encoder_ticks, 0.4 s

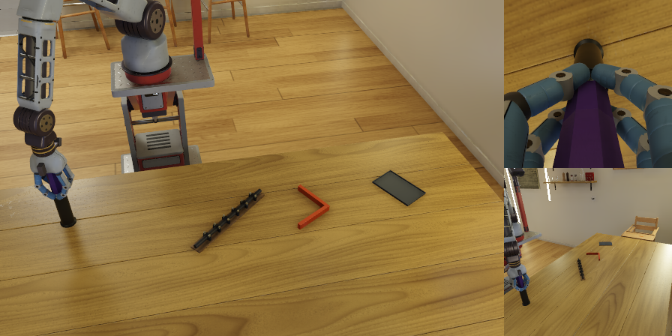R joints 35 47 109 0 24 -110, 638 -305 131, 0 0 -100, 27 96 0, 0, tips 20 -6 144, 18 11 146, -18 10 145, -18 -8 145. Torso joints 531. Base. Camera 1806 4 1125, -74 17 -64, 22 98 1
2450,2583,3291,2046,2319,801,0,20,-6,144,18,11,146,-18,10,145,-18,-8,145,531,0,0,2048

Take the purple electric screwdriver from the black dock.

2450,2577,3293,2046,2323,800,0,19,16,132,18,-27,122,-18,-23,123,-18,26,121,531,0,0,2048
